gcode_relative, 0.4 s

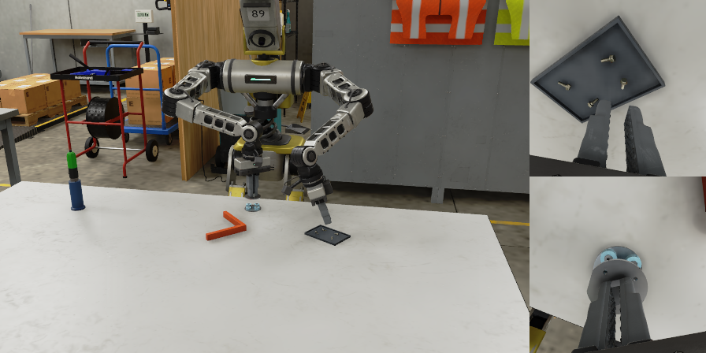R 390 32 59, 1 0 -100, 64 -76 1, 7. L 526 294 46, -5 34 -94, -99 -17 0, 15. Base. Camera 2005 431 697, -92 -20 -33, -21 98 -1

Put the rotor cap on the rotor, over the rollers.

T1 G91 G1 X0.1 Y-0.1 Z-10.5 A0.0 B0.0 C-0.5 S0.1
